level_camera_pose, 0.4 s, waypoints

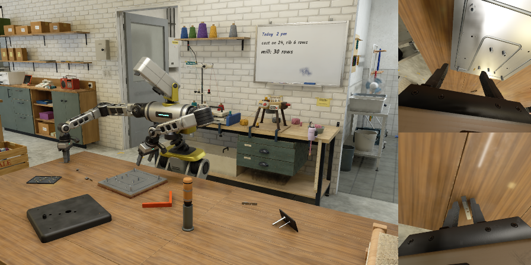R -834 648 1919, 0 100 -2, 0 -2 -100, 27. L -296 559 1642, -37 88 29, -60 1 -80, 74. Base. Camera 666, 0 24 97, 100 0 0
R291662730500600498500498400027 L426640660463588529440501420074 B500500500

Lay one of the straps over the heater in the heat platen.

R291663730500600498500498400023 L426640660464588529440501420074
